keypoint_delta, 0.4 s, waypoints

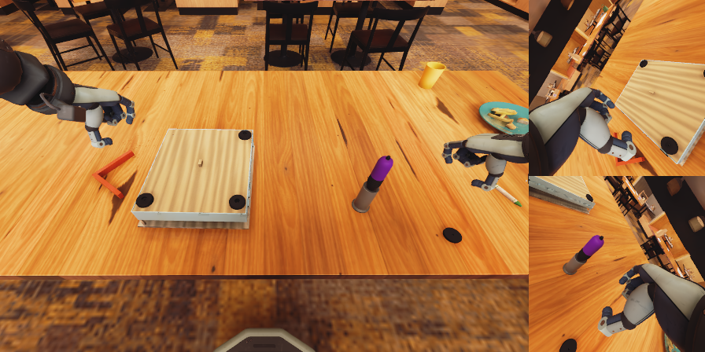R 384 349 297, 0 100 0, -35 0 94, 31, tips 13 10 91, 13 70 91, 5 37 62, -9 34 56. L -271 287 344, 1 100 0, -26 0 -97, 31, tips 13 -9 91, 13 -69 92, 5 -36 62, -8 -34 55. Base. Head 0 50. Camera 549, 0 77 64, 100 0 0

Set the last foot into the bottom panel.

R578628469501499504499499493t500500500i500500500m500499500r500500500 L500500500499499496502499505t499500500i500499499m500500500r500500500 B500500500
